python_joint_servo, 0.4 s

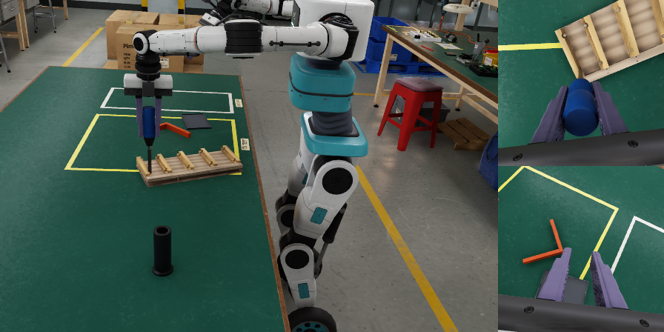R joints 56 73 -52 126 -112 63 27, 503 -252 264, 59 27 -76, 42 -91 0, 30. L joints 96 37 -108 75 -82 77 -44, 558 258 162, 1 0 -100, -98 -17 -1, 35. Torso joints 396. Base. Camera 314 1519 724, -4 -89 -46, -100 0 7
right.servo_j([0.984, 1.282, -0.910, 2.200, -1.946, 1.102, 0.475])
right.gripper.move(0.030)
left.servo_j([1.682, 0.652, -1.890, 1.313, -1.426, 1.349, -0.767])
left.gripper.move(0.035)
torso.move(0.396)
base.move(0.000, 0.000, 0.000)

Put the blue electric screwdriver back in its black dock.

right.servo_j([0.985, 1.280, -0.910, 2.198, -1.947, 1.104, 0.475])
left.servo_j([1.738, 0.738, -1.962, 1.658, -1.670, 1.245, -0.455])
left.gripper.move(0.000)
